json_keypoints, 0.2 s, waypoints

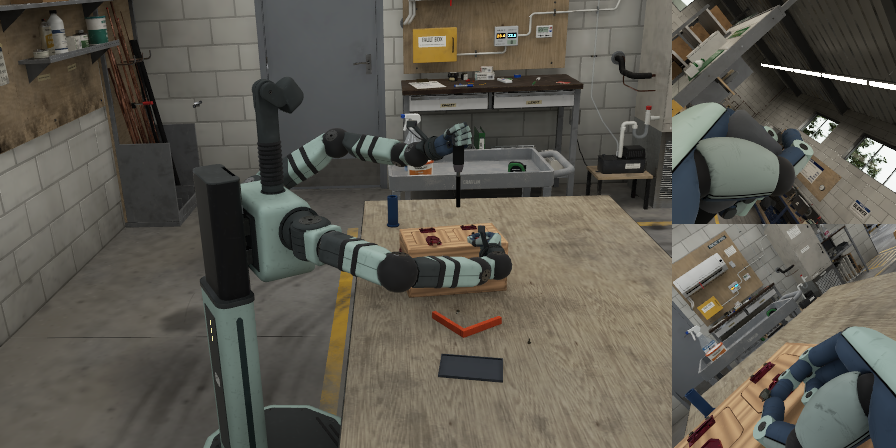R 515 -300 209, -16 99 -7, 99 16 0, 0, tips 15 30 90, 16 40 91, 6 38 53, -8 36 47. L 459 -324 507, -36 -88 31, -93 29 -23, 0, tips 33 -54 86, 16 -30 64, 4 -28 61, -8 -26 55. Base. Camera -539 -1698 892, 39 85 -34, 90 -43 -5
{"right": {"points": [533.9, -418.3, 216.9, 505.1, -301.7, 208.9, 524.8, -298.5, 208.8], "thumb": [15.4, 29.6, 90.3], "index": [16.5, 40.3, 91.1], "middle": [5.8, 37.7, 52.6], "ring": [-8.3, 35.9, 47.1]}, "left": {"points": [501.5, -217.8, 469.5, 449.6, -320.7, 504.2, 468.1, -326.6, 508.8], "thumb": [32.6, -53.5, 85.9], "index": [16.3, -29.8, 63.9], "middle": [4.4, -28.0, 60.7], "ring": [-7.6, -26.1, 55.1]}, "base": [0.0, 0.0, 0.000]}

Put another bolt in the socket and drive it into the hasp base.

{"right": {"points": [505.1, -405.7, 198.6, 486.6, -287.1, 207.9, 506.5, -285.6, 207.8], "thumb": [15.0, 34.6, 88.9], "index": [18.4, 31.8, 83.4], "ring": [-8.3, 36.0, 47.6]}, "left": {"points": [501.4, -217.3, 470.8, 449.5, -320.5, 504.7, 468.0, -326.4, 509.4], "thumb": [28.5, -64.0, 79.9], "index": [16.7, -36.7, 41.9], "middle": [5.0, -38.0, 44.3], "ring": [-6.6, -37.1, 41.2]}}
